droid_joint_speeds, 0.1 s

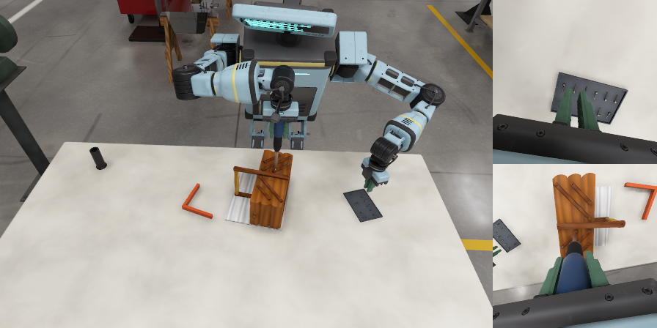R joints 127 19 -83 101 105 -98 84, 428 -33 1097, 0 1 -100, 1 -100 0, 34. L joints 79 68 -75 115 72 -80 157, 412 348 821, 0 0 -100, 94 34 0, 11. Torso joints 436. Base. Camera 1283 -98 1823, -70 -4 -71, -5 100 0

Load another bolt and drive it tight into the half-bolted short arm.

[-0.01, 0.00, -0.01, 0.01, -0.01, 0.01, 0.00, 0.99, 0.00, 0.00, 0.00, 0.00, 0.00, 0.00, 0.00, 0.90, 0.000, 0.000, 0.000, 0.00]
